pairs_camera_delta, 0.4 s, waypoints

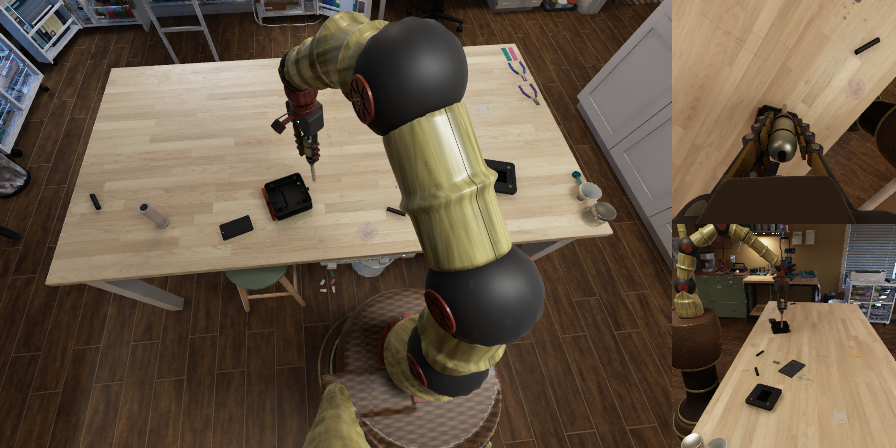R -76 -213 891, 1 41 91, 68 67 -30, 32. Base. Camera 955, 0 -42 -91

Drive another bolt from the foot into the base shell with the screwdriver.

position x=-100 y=+18 z=-9 rotation rx=+0.4 ry=+3.3 rz=+8.1 grip=-32 | base forward=+0 left=+0 turn_left=+0.0
